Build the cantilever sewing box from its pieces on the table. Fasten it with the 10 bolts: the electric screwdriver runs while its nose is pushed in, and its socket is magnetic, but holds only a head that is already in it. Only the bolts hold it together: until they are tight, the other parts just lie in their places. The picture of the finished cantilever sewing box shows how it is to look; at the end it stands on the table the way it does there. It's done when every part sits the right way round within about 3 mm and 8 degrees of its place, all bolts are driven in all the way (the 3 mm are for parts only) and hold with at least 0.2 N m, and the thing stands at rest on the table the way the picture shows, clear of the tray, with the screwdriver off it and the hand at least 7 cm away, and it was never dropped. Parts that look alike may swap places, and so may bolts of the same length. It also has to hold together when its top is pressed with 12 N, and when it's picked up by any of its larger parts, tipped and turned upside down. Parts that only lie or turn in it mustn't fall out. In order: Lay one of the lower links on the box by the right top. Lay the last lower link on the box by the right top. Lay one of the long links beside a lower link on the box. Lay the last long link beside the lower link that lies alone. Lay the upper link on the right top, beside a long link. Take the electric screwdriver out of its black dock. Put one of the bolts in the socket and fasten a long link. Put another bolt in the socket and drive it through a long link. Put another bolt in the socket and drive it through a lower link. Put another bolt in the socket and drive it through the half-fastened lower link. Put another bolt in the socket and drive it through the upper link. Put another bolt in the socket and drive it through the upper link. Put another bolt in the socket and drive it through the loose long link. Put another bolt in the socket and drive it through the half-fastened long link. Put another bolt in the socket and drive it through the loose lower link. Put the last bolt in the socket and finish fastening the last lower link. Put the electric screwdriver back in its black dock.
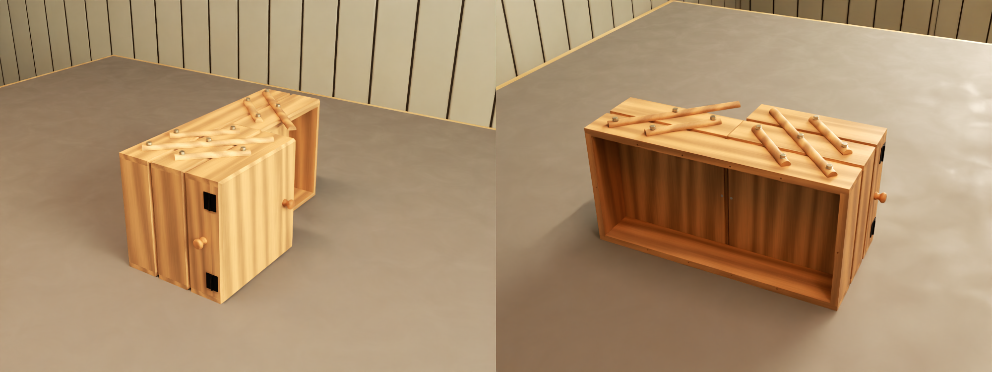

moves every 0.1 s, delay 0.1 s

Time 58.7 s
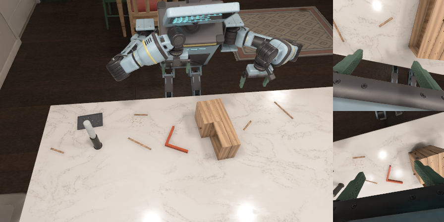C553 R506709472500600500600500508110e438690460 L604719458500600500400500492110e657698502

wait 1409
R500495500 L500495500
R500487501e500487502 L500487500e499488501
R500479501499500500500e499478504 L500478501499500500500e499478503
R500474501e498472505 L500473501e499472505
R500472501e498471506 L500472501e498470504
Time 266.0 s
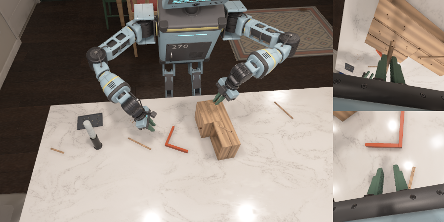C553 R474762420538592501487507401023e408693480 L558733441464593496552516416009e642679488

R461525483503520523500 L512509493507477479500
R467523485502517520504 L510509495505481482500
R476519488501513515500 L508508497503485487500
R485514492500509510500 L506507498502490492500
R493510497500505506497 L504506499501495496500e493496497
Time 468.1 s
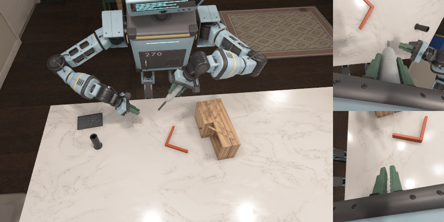C553 R454755443566575505513495401008e354705483 L504710437451587499413451492033e599687466

R449514507494493512500 L549494476502501493500
R449513506494493513500 L547493475502501493500
R449514505495492513500 L546495475503500493500
R447512504495492512500 L546493476502500493500
R445513505495492513500 L547494477502501493500
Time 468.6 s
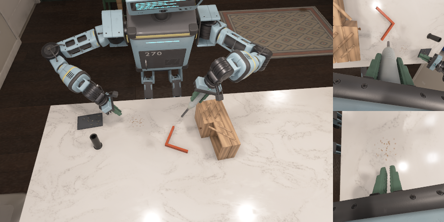C553 R427762446547588504528489405008e347697496 L530707423462593503408463491033e604683470

R447512507496492513500 L548494477502501493500
R449512507496491512500 L547496476502501493500
R448512505496491512500 L546496474502500493500e495486497
R447512505497491513500 L543496476502500493500e493480497
R446511505498492513500 L538497480502500494500
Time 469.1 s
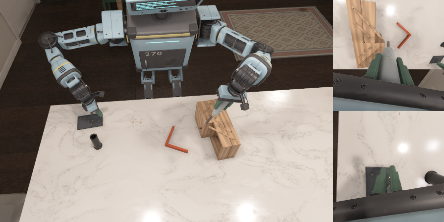C553 R397769449525597502545490411008e343689508 L556705410474596508404475491033e604678470

R449510505498492512500 L531500485501501495500
R455511505498492511500e498496511 L523504489501501496500
R463509503498494510500 L515503493500500497500e497496498
R472509504499496507500e499499506 L506503496
R482506502499497504500 L501498498e500495501
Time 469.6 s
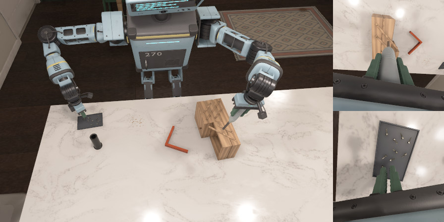C553 R372775452504600500559498419008e342684514 L571706403482598511402483491033e601675468

R492508503500498502500
R497500498
hold
hold
R500500500
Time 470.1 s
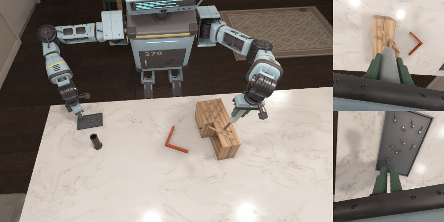C553 R367777452500600499562499421008e342684514 L572706403482598510402483491033e601674469

hold
hold
hold
hold
hold
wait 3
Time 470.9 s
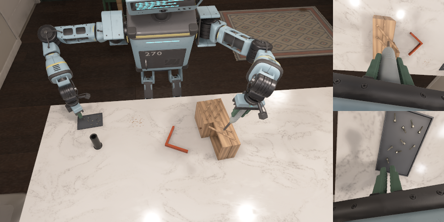C553 R367777452500600499562499421008e342684514 L572706403482598510402483491033e601674468

hold
hold
hold
hold
hold
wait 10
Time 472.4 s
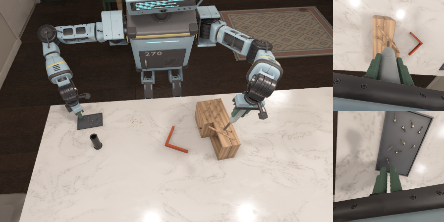C553 R367777452500600499562499421008e342684514 L572706403482598510402483491033e601674468

hold
hold
hold
hold
hold
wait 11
